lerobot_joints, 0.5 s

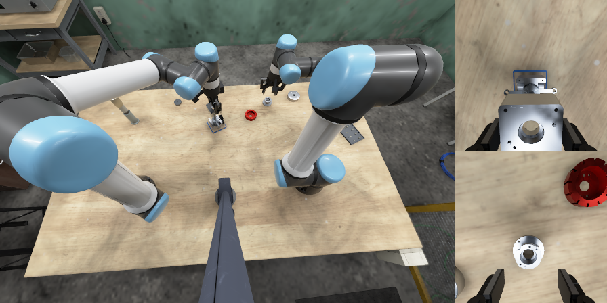R joints -1 12 116 128 89 10, 558 -288 98, 0 1 -100, 19 98 1, 60. L joints 33 7 108 116 90 -34, 417 32 176, 0 -1 -100, 92 40 0, 62. Camera -102 -4 839, 38 -2 -92, -6 -100 0
{"right_j1.pos": -0.6, "right_j2.pos": 11.6, "right_j3.pos": 116.4, "right_j4.pos": 128.3, "right_j5.pos": 89.5, "right_j6.pos": 10.4, "right_grip.pos": 70, "left_j1.pos": 32.6, "left_j2.pos": 7.4, "left_j3.pos": 108.1, "left_j4.pos": 115.9, "left_j5.pos": 89.8, "left_j6.pos": -33.6, "left_grip.pos": 73}

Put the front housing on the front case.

{"right_j1.pos": -0.7, "right_j2.pos": 12.2, "right_j3.pos": 116.1, "right_j4.pos": 128.2, "right_j5.pos": 90.1, "right_j6.pos": 10.6, "right_grip.pos": 71, "left_j1.pos": 32.6, "left_j2.pos": 7.4, "left_j3.pos": 108.1, "left_j4.pos": 115.8, "left_j5.pos": 89.8, "left_j6.pos": -33.6, "left_grip.pos": 63}
